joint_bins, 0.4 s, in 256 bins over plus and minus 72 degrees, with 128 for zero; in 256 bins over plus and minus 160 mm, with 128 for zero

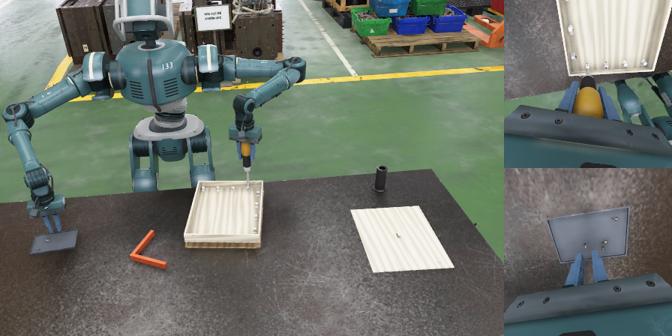R joints 69 56 -91 83 -100 71 16, 484 -359 45, 0 0 -100, 21 -98 0, 16. L joints 71 85 -80 133 -97 84 24, 314 326 172, 2 -1 -100, -41 -91 0, 36. Torso joints 404. Base. Camera 1708 281 1035, -84 4 -55, 7 100 -4

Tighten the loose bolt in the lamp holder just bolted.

128 128 128 128 128 128 128 36 130 128 130 129 130 131 132 0 128 128 128 128
